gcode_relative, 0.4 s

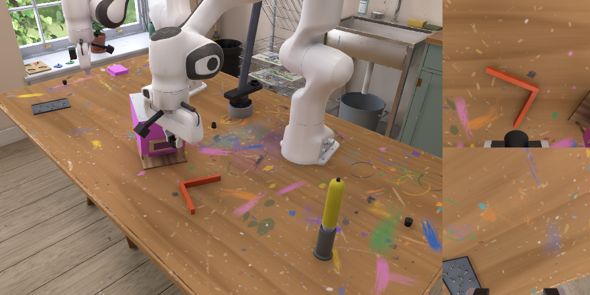R 454 -374 210, 0 1 -100, 45 89 1, 42. L 536 271 214, 0 0 -100, 0 -100 0, 17. Camera 1031 974 735, -58 -61 -54, -73 69 0

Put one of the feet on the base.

T1 G91 G1 X-16.7 Y-89.5 Z-26.1 A0.1 B-0.3 C-0.3 S41.6
T2 G91 G1 X-13.2 Y-90.7 Z15.7 A0.0 B0.0 C0.0 S0.3
